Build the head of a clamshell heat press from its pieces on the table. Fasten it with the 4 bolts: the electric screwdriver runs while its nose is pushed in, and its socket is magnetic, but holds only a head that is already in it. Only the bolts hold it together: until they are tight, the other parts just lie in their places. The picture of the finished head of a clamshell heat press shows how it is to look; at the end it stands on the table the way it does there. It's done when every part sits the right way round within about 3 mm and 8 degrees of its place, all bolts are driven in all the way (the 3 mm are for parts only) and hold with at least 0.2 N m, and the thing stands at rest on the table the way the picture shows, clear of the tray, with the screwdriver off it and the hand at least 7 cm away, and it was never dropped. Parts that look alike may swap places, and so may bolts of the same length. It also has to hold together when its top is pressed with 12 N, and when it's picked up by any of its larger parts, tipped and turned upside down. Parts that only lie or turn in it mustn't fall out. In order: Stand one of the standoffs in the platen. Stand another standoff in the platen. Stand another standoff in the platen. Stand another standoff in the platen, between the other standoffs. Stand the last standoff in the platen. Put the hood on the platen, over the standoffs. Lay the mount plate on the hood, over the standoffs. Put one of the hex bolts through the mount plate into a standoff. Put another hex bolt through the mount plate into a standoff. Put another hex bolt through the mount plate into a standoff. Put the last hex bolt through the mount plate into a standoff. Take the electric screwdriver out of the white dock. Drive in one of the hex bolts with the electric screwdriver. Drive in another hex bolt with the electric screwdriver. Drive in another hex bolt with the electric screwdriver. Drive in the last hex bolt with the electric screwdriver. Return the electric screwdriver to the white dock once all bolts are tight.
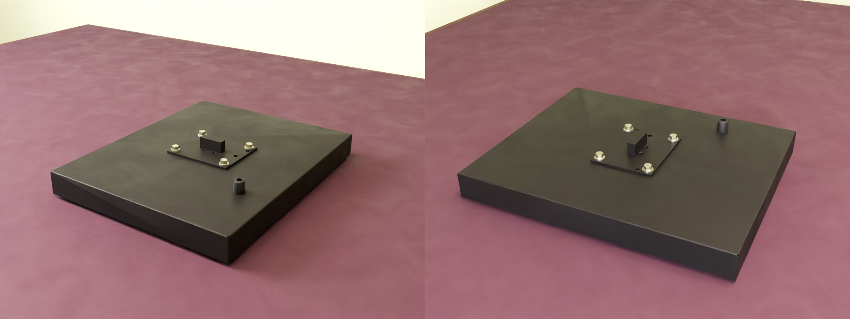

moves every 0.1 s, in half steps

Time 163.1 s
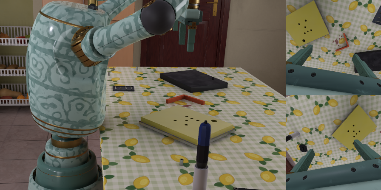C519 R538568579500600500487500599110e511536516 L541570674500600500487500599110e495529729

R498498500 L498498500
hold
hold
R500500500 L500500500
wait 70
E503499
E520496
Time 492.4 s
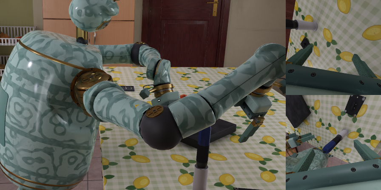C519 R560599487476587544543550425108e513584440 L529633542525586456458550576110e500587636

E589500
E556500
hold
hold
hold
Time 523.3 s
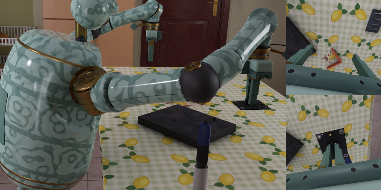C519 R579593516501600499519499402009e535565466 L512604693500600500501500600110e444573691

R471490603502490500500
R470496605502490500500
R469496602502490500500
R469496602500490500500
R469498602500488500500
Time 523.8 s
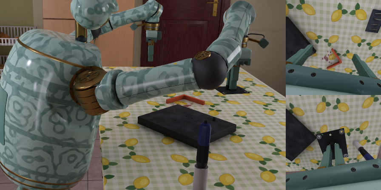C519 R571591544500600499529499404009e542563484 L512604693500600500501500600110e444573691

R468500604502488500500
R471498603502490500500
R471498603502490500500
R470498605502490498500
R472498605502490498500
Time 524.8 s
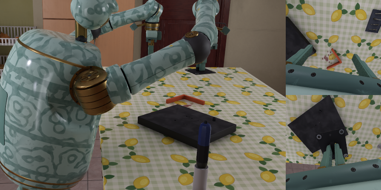C519 R555592601500600499548499412009e539559534 L512604693500600500501500600110e444573691

R479530580502488498500
R484538562502488500500
R488542545502490500500
R493546531502490498500
R496550524500490498500e503538517
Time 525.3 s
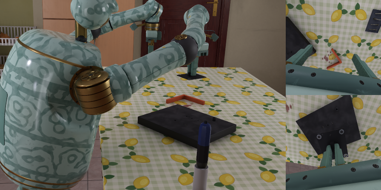C519 R551603617500600500557500418009e533565549 L512604693500600500501500600110e444574691

R497552518500490500500
R498554512500490500500
R497552504502490500500
R496554499502492500500
R500556500500492500500
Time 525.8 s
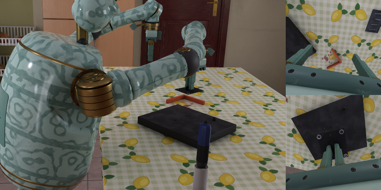C519 R550618620500600500564500423009e536576550 L512604693500600500501500600110e444574692

R500558500500492500500
R498552498500492500500
R498544498500492500500
R500532498
R500520500500498498500
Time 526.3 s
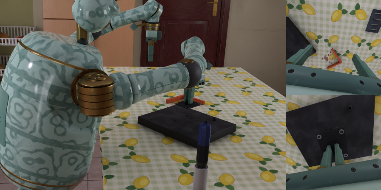C519 R551632620500600499569500428009e538584549 L512604693500600500501500600110e445574692

hold
hold
hold
R498498498
hold
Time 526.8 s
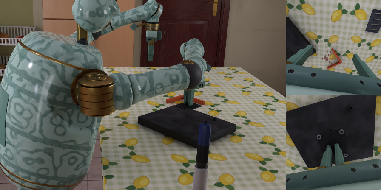C519 R551634620501600500570499428009e538584549 L512604693500600500501500600110e445574692

hold
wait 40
R498504500
R498512500
R498528502
R498544502
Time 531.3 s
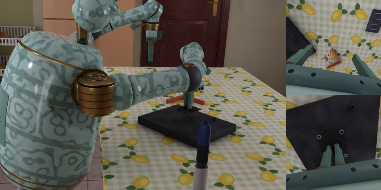C519 R550638620501600499570499428009e538586549 L512604693500600500501500600110e445574692

R498546502
R500538500
R498528500
R498520500e496522501
R498512500
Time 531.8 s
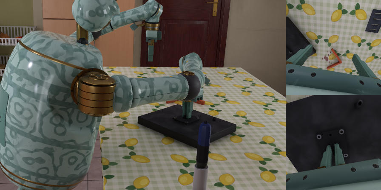C519 R550648620501600499570499428009e538593549 L512604693500600500501500600110e444574692

hold
hold
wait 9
R500498498
R500500498
R500502500
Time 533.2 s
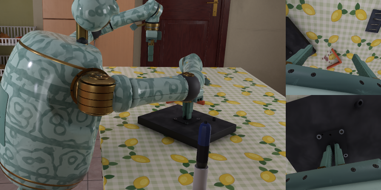C519 R550648620501600500570499428009e538594549 L512604693500600500501500600110e444574692

R498504500
R498504500
R500504498
hold
R500502500
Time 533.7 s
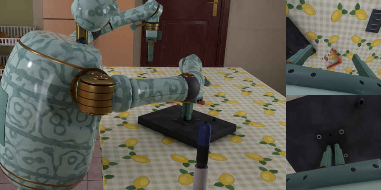C519 R550649620501600500570499428009e537595549 L512604693500600500501500600110e444574692

R500502500500498500500
hold
hold
R500502500500500500500
hold
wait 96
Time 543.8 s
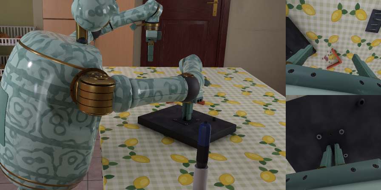C519 R550649620500600500570499429009e537595549 L512604693500600500501500600110e444574692

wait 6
R500502500500500500517
hold
hold
hold
R498494498
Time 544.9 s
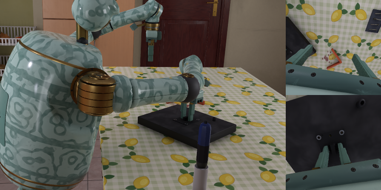C519 R550650620500600500570499429026e537595549 L512604693500600500501500600110e444574692

R498488498
R500474500
R500458500
R498446500
R498448498
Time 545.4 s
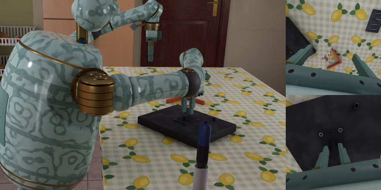C519 R550641620500600500570499429026e538590549 L512604693500600500501500600110e444574692

R498458500
R498472500
R498484500
hold
hold
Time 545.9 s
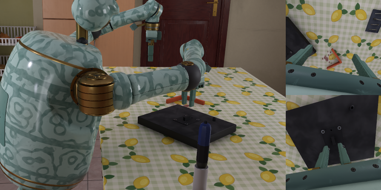C519 R550634620500600500570499429026e537585549 L512604693500600500501500600110e444574692

hold
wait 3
B500502499
B499509496
R498498500 B499517492
B499525488
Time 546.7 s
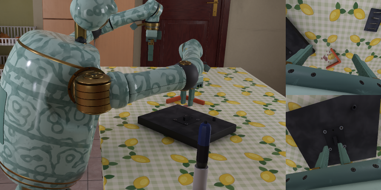C519 R549634622500600500569500428026e536585551 L512604695500600500503500600110e445574695

B498533484
B498540480
B498546478
B497550476
B497554474
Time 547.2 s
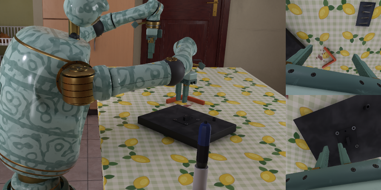C519 R544634634500600500563500422026e526585563 L514604710500600500511500599110e446574713

B497556474
B498557474
B498556473
B497553474
B497550476
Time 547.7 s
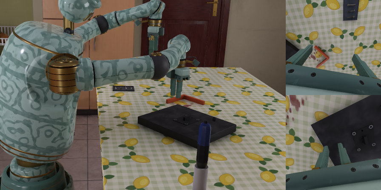C519 R540634648500600499555499416026e514585580 L517604727500600500521500598110e450574737

B498544479
B498539482
B498532486
B499524489
B499515492
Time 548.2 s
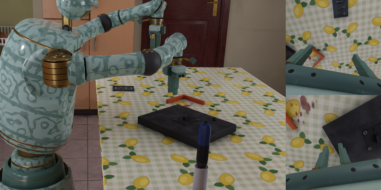C519 R538634658500600499550499413026e508585591 L519604738500600500527500596110e453574752

B499507496
R500498496
hold
hold
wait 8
E503500
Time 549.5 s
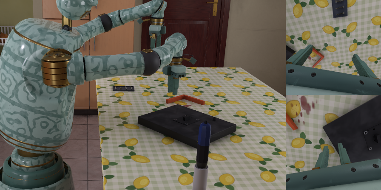C519 R538634657500600500549499413026e507585592 L520604738500600500527500596110e454574754

E521500
E550500
E577500
E589500
E581500
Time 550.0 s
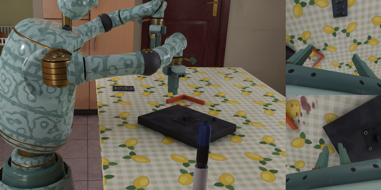C519 R538634657500600500549499413026e507585592 L520604738500600500527500596110e454574754

E553500
hold
hold
hold
hold
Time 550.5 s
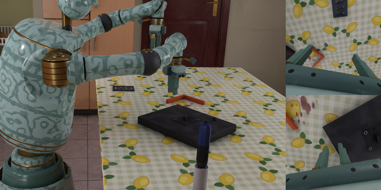C519 R538634657500600500549499413026e507585592 L520604738500600500527500596110e454574754

hold
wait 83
R498490499 L496502500500504500500
R498478499 L490508503499508497495
R498460499 L483516504500514496500
R498442499 L474524505498520493494
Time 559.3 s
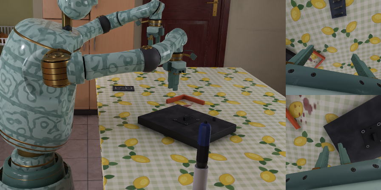C519 R538630657500600500549500413026e507582592 L518606738502600499533500594105e451576756

R499424497 L468532505497526492500
R501410492500502500500 L463538507495532492494
R500406477500506500500 L460542509495534492500
R500412460500512500500 L460542509495534492494
R503426435500518500500 L460542509493536491500
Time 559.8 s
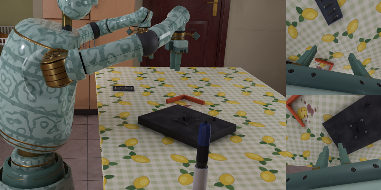C519 R538605651501600500543500410026e505568590 L507618741510599493562500578087e438586762

R505444419500522500500 L460540509492534493494
R508458407499526502500 L460540509492534493500
R507466402499526502500e506488417 L459540508492536493494
R507468402499526502500 L459542508491536495500
R507470402500528500500 L459540508491534495494
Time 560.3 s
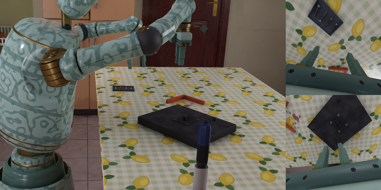C519 R540594625500600500521500402026e506562567 L497630743512598482584500554069e421589765

R507476402498528499500 L458542510491534495500
R508480400497528501500 L458542510491536496494
R509484398499528502500 L459540508491534496500
R511490397499528502500 L464540506491530496497
R509496397497528501500 L468536505493524497500
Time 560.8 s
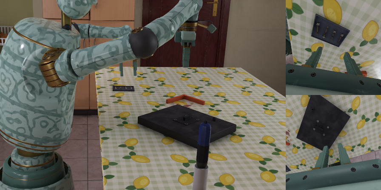C519 R543589598500600500494500400026e502560546 L486642745508595470597500526060e410588765

R509498397498530499500 L474532505494518498500
R508498398500528500500 L484526503498512499500
R508500398499528502500 L494518500
R510500399497528501500e473508447 L498510499
R510498401498528499500 Le500506500
